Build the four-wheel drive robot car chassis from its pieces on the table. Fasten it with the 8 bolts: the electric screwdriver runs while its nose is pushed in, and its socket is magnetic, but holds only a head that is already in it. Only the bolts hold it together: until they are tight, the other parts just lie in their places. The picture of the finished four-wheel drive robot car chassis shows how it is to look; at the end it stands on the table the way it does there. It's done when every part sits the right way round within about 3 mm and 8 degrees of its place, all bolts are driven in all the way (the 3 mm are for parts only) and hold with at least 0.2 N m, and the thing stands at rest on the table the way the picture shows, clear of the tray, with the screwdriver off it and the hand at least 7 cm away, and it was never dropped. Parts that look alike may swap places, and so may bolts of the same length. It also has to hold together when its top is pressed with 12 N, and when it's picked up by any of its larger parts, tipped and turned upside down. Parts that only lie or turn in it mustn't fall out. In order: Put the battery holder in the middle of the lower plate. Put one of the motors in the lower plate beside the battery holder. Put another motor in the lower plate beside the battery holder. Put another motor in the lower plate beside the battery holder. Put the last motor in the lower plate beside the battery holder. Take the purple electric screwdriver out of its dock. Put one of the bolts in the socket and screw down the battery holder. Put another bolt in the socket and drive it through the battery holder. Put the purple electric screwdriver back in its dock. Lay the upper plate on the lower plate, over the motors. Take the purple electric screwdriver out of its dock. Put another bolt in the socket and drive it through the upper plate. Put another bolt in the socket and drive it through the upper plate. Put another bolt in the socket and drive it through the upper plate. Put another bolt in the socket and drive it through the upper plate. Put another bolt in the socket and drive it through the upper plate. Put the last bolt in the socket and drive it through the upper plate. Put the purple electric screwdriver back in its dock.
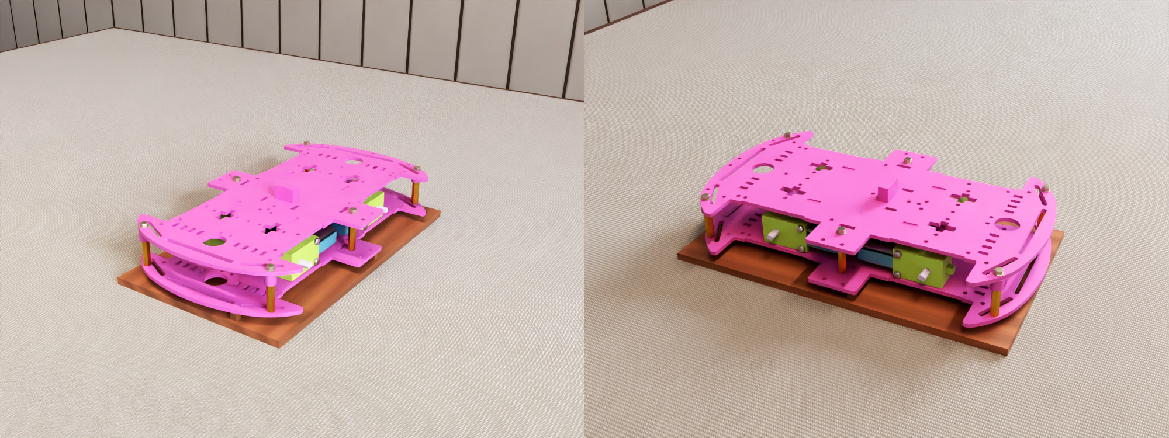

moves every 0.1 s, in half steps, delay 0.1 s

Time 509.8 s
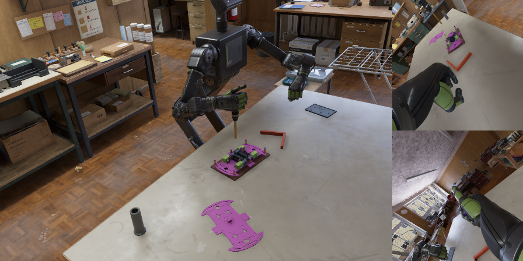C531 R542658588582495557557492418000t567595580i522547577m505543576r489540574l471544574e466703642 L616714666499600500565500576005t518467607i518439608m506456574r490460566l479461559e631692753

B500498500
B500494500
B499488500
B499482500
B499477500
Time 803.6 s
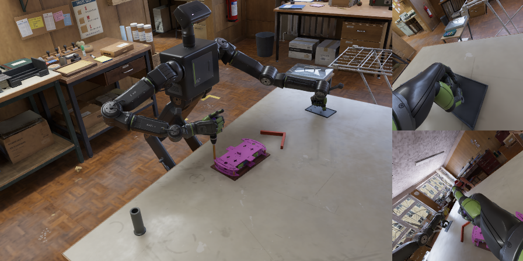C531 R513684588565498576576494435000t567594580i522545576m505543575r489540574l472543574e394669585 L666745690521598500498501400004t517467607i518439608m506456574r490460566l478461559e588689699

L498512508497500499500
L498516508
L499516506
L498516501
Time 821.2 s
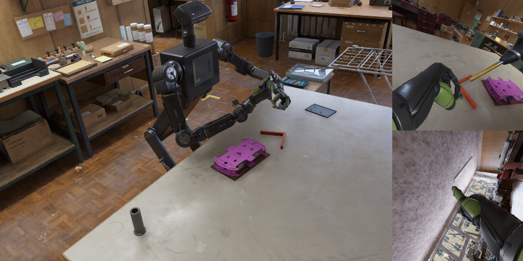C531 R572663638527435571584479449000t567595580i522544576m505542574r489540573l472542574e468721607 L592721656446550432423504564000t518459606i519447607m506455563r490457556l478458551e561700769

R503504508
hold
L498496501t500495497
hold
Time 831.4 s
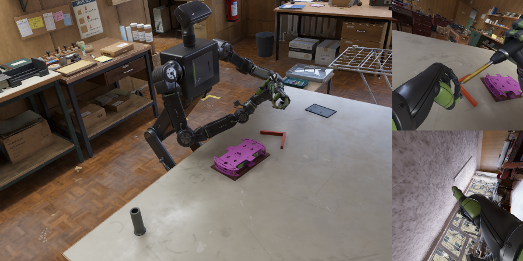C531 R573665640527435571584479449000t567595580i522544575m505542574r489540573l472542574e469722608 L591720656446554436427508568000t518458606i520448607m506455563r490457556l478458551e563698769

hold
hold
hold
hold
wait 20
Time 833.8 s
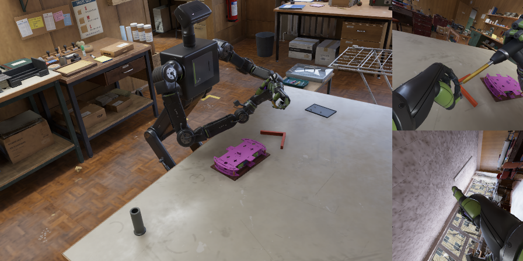C531 R573665640527435571584479449000t567595580i522544575m505542574r489540573l472542574e469722608 L591720656446554436427508568000t518458606i520448607m506455563r490457556l478458551e563698769

hold
hold
hold
hold
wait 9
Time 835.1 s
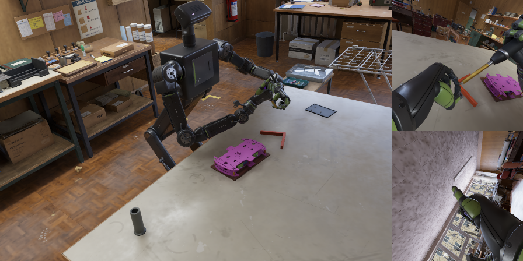C531 R573665640527435571584479449000t567595580i522544575m505542574r489540573l472542574e469722608 L591720656446554436427508568000t518458606i520448607m506455563r490457556l478458551e563698769

hold
hold
hold
hold
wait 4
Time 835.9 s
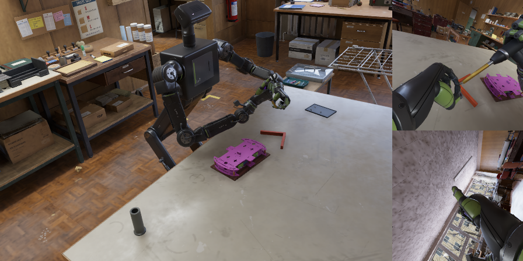C531 R573665640527435571584479449000t567595580i522544575m505542574r489540573l472542574e469722608 L591720656446554436427508568000t518458606i520448607m506455563r490457556l478458551e563698769

hold
hold
hold
hold
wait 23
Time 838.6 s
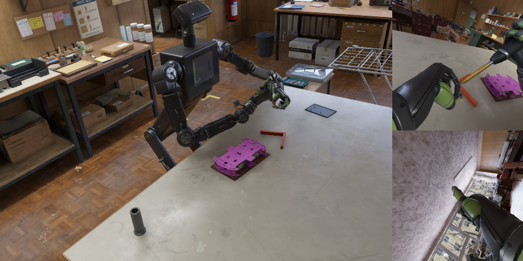C531 R573665640527435571584479449000t567595580i522544575m505542574r489540573l472542574e469722608 L591720656446554436427508568000t518458606i520448607m506455563r490457556l478458551e563698769

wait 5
Lt500496497m500500501
Lt500500499i500499500m500501505r500500503l500501501
Lt499507501i498493501m500499507r500503505l501501504
Lt499509502i498491501m500501510r500503509l501502505
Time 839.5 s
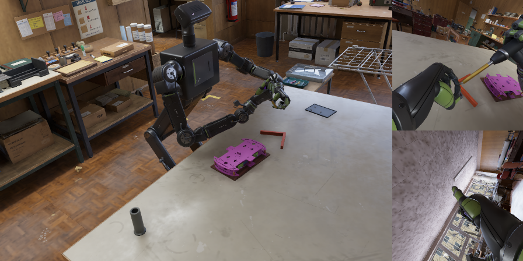C531 R573665640527435571584479449000t567595580i522544575m505542574r489540573l472542574e469722608 L591720656446554436427508568000t518458606i520448607m506455564r490457556l478458551e563698769

Lt499508501i498492501r500502507
Lt500504500
Lr500500502l500500502
Lm500500501
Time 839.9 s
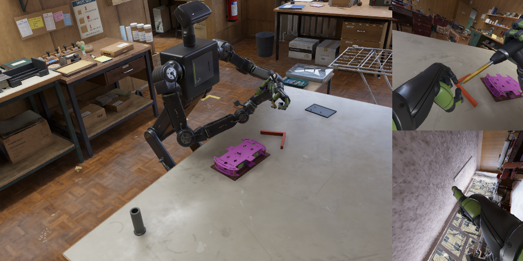C531 R573665640527435571584479449000t567595580i522544575m505542574r489540573l472542574e469722608 L591720656446554436427508568004t517467606i518439608m506456574r490460565l479460556e563698769

L500496504r500500501l500500502
L506490510
R494492499 L511482517
R490486492 L515472524502500499500l500501501
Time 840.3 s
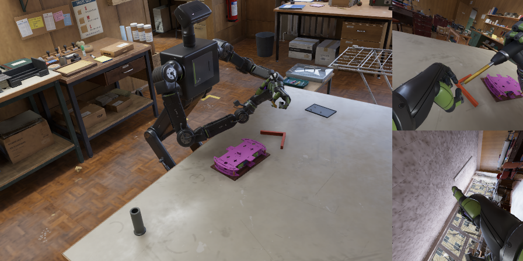C531 R573665640527435571584479449000t567595580i522544575m505542574r489540573l472542574e469722608 L593719657446554436427508568004t517467606i518439608m506456574r490460566l479460558e563698770

R488476481498502501500 L507468515508504490500
R487464465498504504500 L485476491521508477500
R496462448492510510500 L463486469532512468500l500500501
R513468428486516519500 L453488456535514461500e550486463
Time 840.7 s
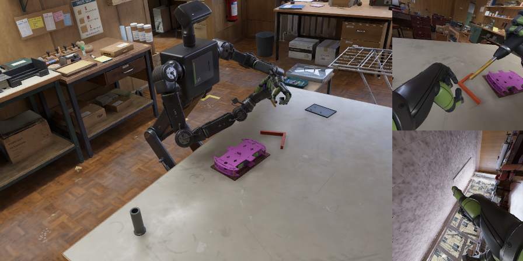C531 R572660634530437571583480448000t567595580i522544575m505542574r489540573l472542574e468720605 L592715659450567445431509572004t517467606i518439608m506456574r490460566l478461559e567691772

R522474419482522523500 L447490451538512459500
R521482429479526527500 L445494447538512459500
R504492450478528528500 L448496448535512459500
R476502473478526528500 L447496446535512459500
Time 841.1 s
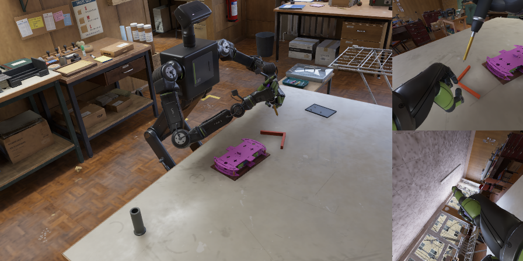C531 R577657619553455572576488436000t567595580i522544575m505542574r489540573l472542574e466714592 L582715648470591471442507581004t517467606i518439608m506456574r490460566l478461560e578693759

R448518497479526530500 L446494449533512462500
R430532523479526530500e433516514 L452494457528510470500
R425540536479526527500 L463496469523508476500
R433544533480522525500 L475496483515504483500
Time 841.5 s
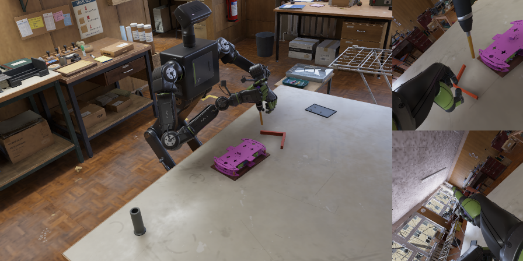C531 R566663619574481564564492424000t567595580i522544575m505542574r489540573l472542574e454714590 L572714639494600494449502586004t517467606i518439608m506456574r490460566l478461560e584699732

R450546522484516520500e447514522 L486498492508502490500
R470546512490510511500
R484542505 L498498501
R493532504
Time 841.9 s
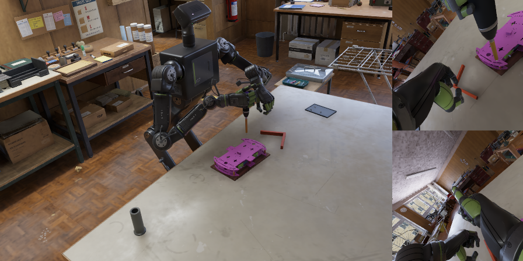C531 R557674622582495556556492417000t567595580i522544575m505542574r489540573l472542574e442718597 L570714637500600500451500587004t517467606i518439608m506456574r490460566l478461560e584700722

R497518502 L498498501
R497506502
hold
R498498501499500503500
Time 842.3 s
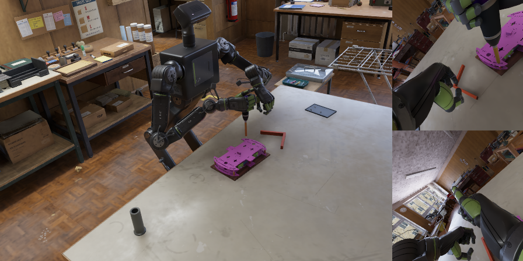C531 R557678623582495557556492418000t567595580i522544575m505542574r489540573l472542574e438719601 L570714637500600500451500587004t517467606i518439608m506456574r490460566l478461560e584700722

hold
hold
hold
hold
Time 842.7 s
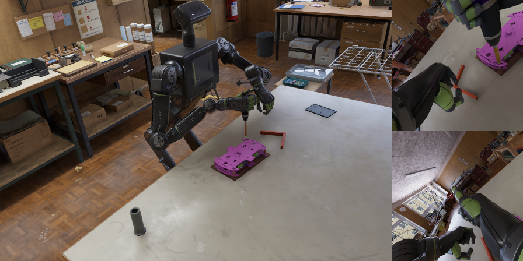C531 R557678622582496557556493418000t567595580i522544575m505542574r489540573l472542574e439719600 L570714637500600500451500587004t517467606i518439608m506456574r490460566l478461560e584700722

hold
hold
hold
hold
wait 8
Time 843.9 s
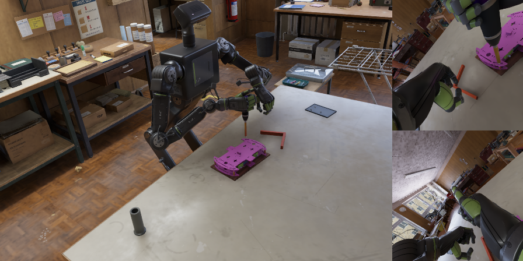C531 R557678622582496557556493418000t567595580i522544575m505542574r489540573l472542574e439719600 L570714637500600500451500587004t517467606i518439608m506456574r490460566l478461560e584700722

hold
R498500501
hold
R497502499
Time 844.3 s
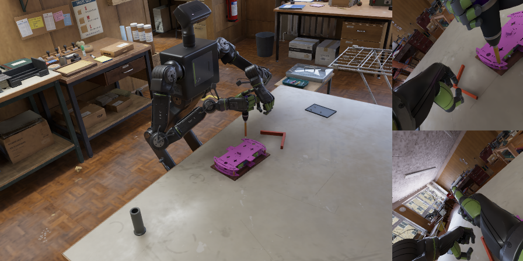C531 R557679622582496557556493418000t567595580i522544575m505542574r489540573l472542574e439719600 L570714637500600500451500587004t517467606i518439608m506456574r490460566l478461560e584700722

R497502499
R497502502
R497502502
Re497498495
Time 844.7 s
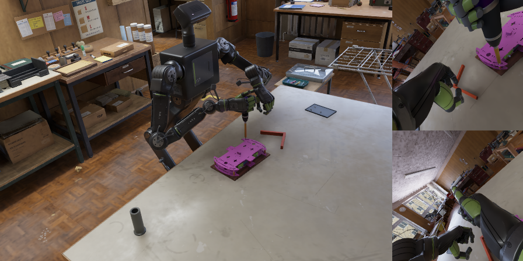C531 R557680622582496557556493418000t567595580i522544575m505542574r489540573l472542574e438719601 L570714637500600500451500587004t517467606i518439608m506456574r490460566l478461560e584700722

R497500499
R498500501
hold
R498498501
hold
Rl500499499
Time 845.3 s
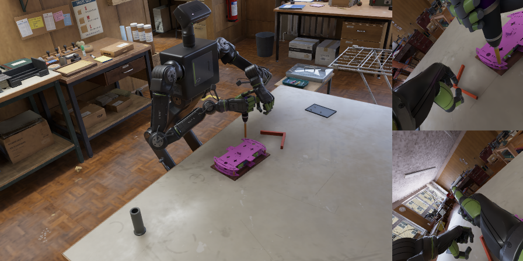C531 R556680622582496557556493418000t567595580i522544575m505542574r489540573l472542574e437719600 L570714638500600500451500587004t517467606i518439608m506456574r490460566l478461560e584700722

hold
hold
Rl500500498
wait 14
R502498503
R503498505
hold
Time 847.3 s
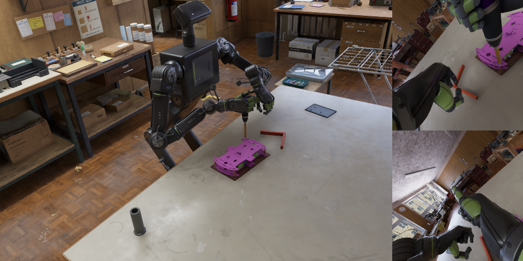C531 R557680622582496557556493418000t567595580i522544575m505542574r489540573l472542573e438719601 L570714638500600500451500587004t517467606i518439608m506456574r490460566l478461560e584700722

R498500501r500500496
hold
R497498499
R499498498i500500496
R501500497
R502498499
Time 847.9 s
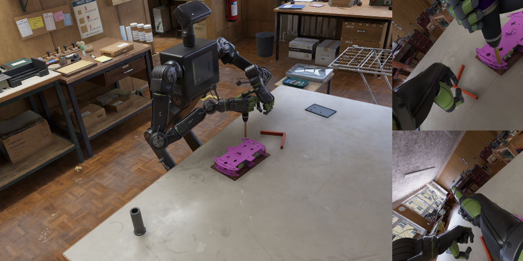C531 R557680623582496557556493418000t567595580i522544575m505542574r489540573l472542573e438719600 L570714638500600500451500587004t517467606i518439608m506456574r490460566l478461560e584700722

R502498503
R499498506
hold
R495496503
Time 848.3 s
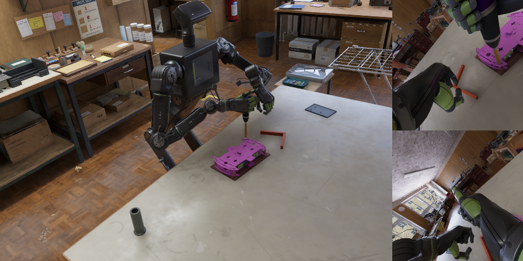C531 R558680623582497556556493418000t567595580i522544575m505542574r489540573l472542573e439719601 L570714637500600500451500587004t517467606i518439608m506456574r490460566l478461560e584700722

R494498502
hold
R496500498
R498500497
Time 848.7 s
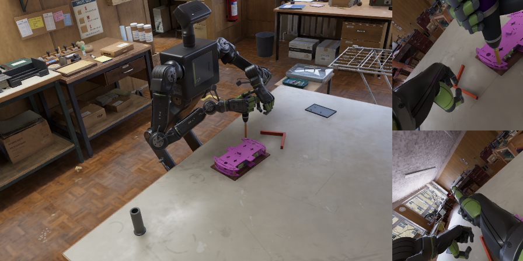C531 R557680623582496557556493418000t567595580i522544575m505542574r489540573l472542573e438719601 L570714637500600500451500587004t517467606i518439608m506456574r490460566l478461560e584700722

R501500497
R501500502
R499500506
R498502504
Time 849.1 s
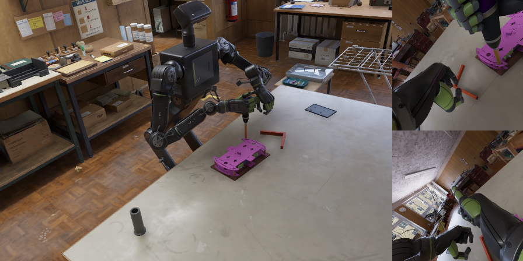C531 R557681622582495556556493418000t567595580i522544575m505542574r489540573l472542573e437719601 L570714638500600500451500587004t517467606i518439608m506456574r490460566l478461560e584700722

hold
R498500501
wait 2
R498500501
Re506548614
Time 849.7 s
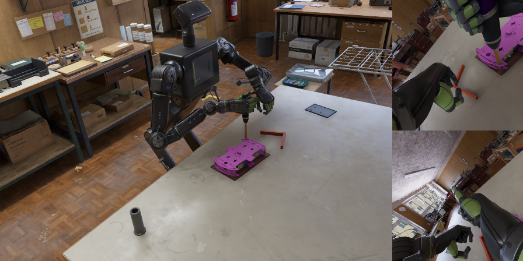C531 R557681623582496557556493418000t567595580i522544575m505542574r489540573l472542573e437719602 L570714638500600500451500587004t517467606i518439608m506456574r490460566l478461560e584700722

hold
hold
hold
hold
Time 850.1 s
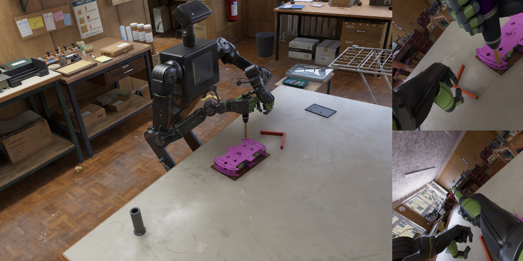C531 R557681623582496557556492418000t567595580i522544575m505542574r489540573l472542573e439725616 L570714638500600500451500587004t517467606i518439608m506456574r490460566l478461560e584700722

hold
hold
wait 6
R498502501
R498504501
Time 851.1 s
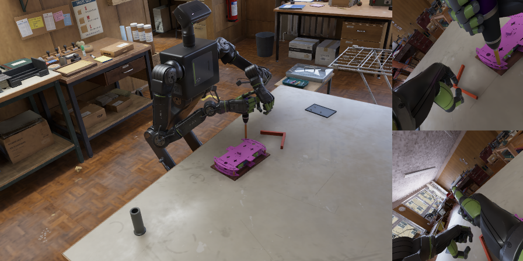C531 R557681623582496557556492418000t567595580i522544575m505542574r489540573l472542573e439725616 L570714638500600500451500587004t517467606i518439608m506456574r490460566l478461560e584700722

R500506500
hold
R497504499
R497504499
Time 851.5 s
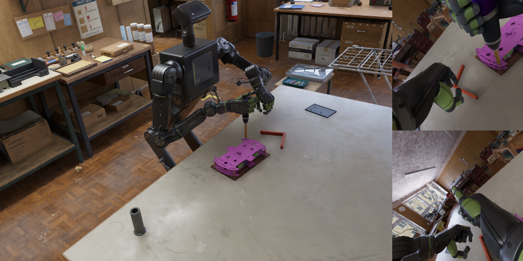C531 R557682623582496557556492418000t567595580i522544575m505542574r489540573l472542573e439725616 L570714638500600500451500587004t517467606i518439608m506456574r490460566l478461560e584699722

hold
hold
hold
hold
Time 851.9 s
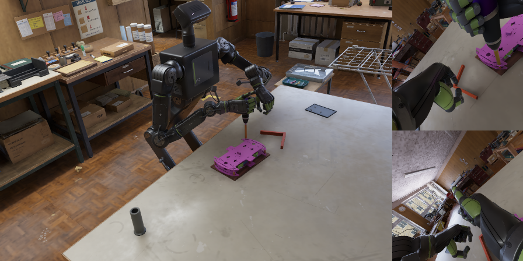C531 R557682623582496557556492418000t567595580i522544575m505542574r489540573l472542573e438725616 L570714638500600500451500587004t517467606i518439608m506456574r490460566l478461560e584700722

R499504498e499508524
R499506498
hold
hold
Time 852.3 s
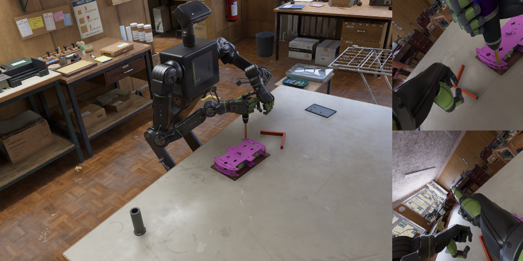C531 R557682623582496557556492418000t567595580i522544575m505542574r489540573l472542573e439726619 L570714638500600500451500587004t517467606i518439608m506456574r490460566l478461560e584700722

R499506498
hold
hold
R500506500
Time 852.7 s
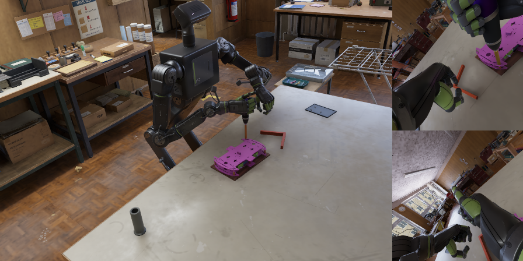C531 R557683623582496557556492418000t567595580i522544575m505542574r489540573l472542573e438726619 L570714638500600500451500587004t517467606i518439608m506456574r490460566l478461560e584700722

hold
hold
hold
R499506498
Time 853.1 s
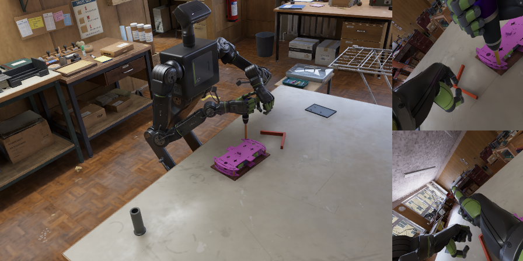C531 R557683623582497557556492418000t567595580i522544575m505542574r489540573l472542573e438726619 L570714638500600500451500587004t517467606i518439608m506456574r490460566l478461560e584700722

hold
hold
R499506498
hold
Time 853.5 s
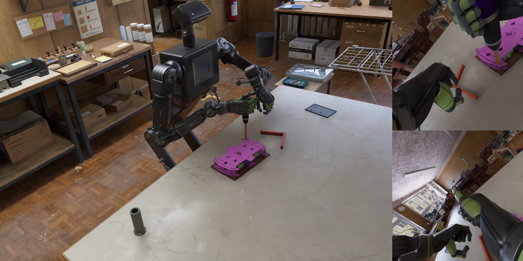C531 R557683623582497557556492418000t567595580i522544575m505542574r489540573l472542573e438726619 L570714638500600500451500587004t517467606i518439608m506456574r490460566l478461560e584700722

hold
R499506498
hold
R499508498
